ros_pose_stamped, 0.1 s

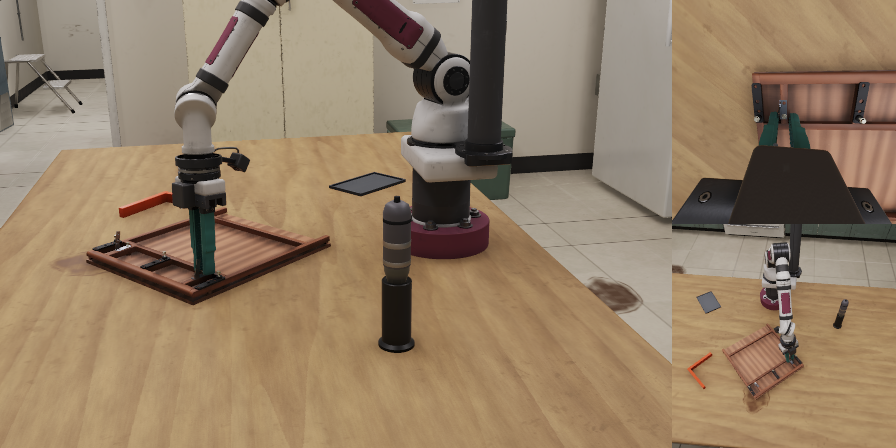R 410 118 795, 2 9 -100, 57 -82 -6, 14. Camera 360 1285 1254, -13 -94 -33, -99 14 -2
pose: {position: {x: 0.4100, y: 0.1181, z: 0.7952}, orientation: {x: -0.953, y: -0.300, z: -0.024, w: 0.038}}
gripper: {position: 0.0136}

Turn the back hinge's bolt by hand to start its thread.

pose: {position: {x: 0.4099, y: 0.1182, z: 0.7947}, orientation: {x: -0.953, y: -0.300, z: -0.024, w: 0.038}}
gripper: {position: 0.0127}
